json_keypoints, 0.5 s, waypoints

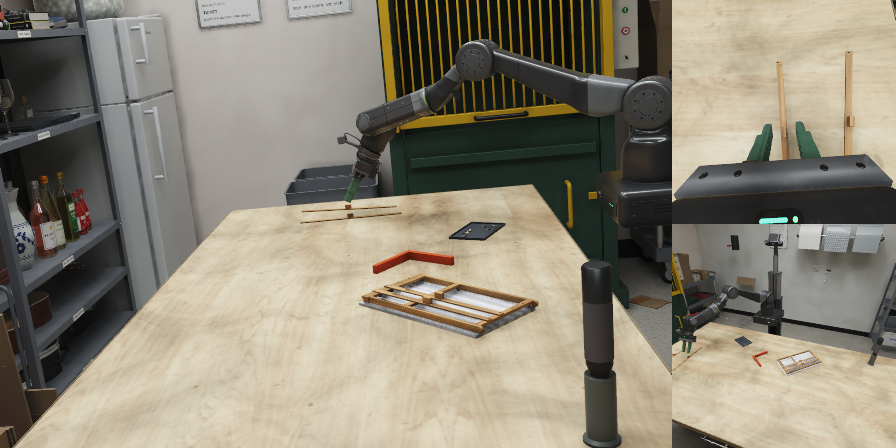R 833 -332 826, 50 3 -87, 6 -100 0, 33. Base. Camera 593 1990 1312, 12 -96 -24, -99 -10 -11
{"arm": {"points": [772.9, -336.0, 929.6, 831.2, -305.8, 825.7, 834.2, -358.3, 825.5]}, "base": [0.0, 0.0, 0.000]}

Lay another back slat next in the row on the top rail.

{"arm": {"points": [768.1, -335.0, 884.3, 827.2, -305.1, 780.9, 829.8, -357.6, 780.5]}, "base": [0.0, -0.2, 0.000]}
